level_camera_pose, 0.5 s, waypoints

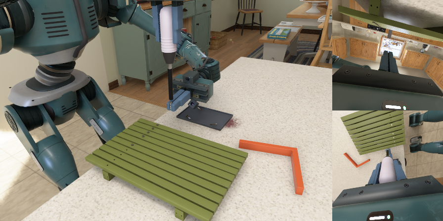R 0 117 542, 1 100 0, -82 1 57, 33. L 4 289 550, -57 12 -82, 82 0 -57, 2. Base. Camera 394, -2 48 88, 100 4 0
R500529386501600500418501557033 L501572388443512418582500443002 B500500500

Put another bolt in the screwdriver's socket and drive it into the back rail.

R500529386501600500418501557000 L501570388443512418582500443000
